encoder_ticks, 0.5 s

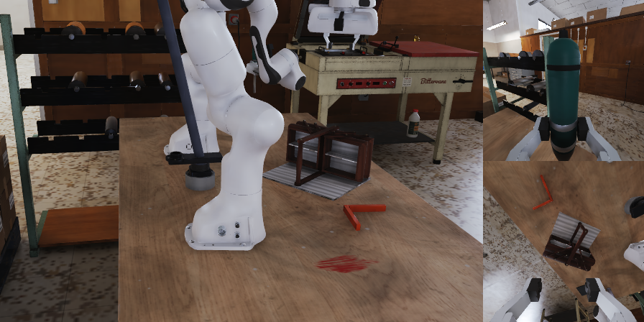R joints 22 -29 8 124 4 85 -32, 400 -149 489, 1 0 -100, -87 50 -1, 52. L joints -26 9 8 142 -85 106 -29, 360 689 301, -49 86 18, 87 49 1, 30. Camera -230 -1581 674, 22 91 -34, 98 -22 3
2298,1720,2136,3459,2088,3009,1688,52,1750,2147,2144,3665,1077,3249,1715,30

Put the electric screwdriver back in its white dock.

2298,1720,2135,3460,2089,3009,1688,52,1758,2280,2134,3626,1091,3252,1811,1
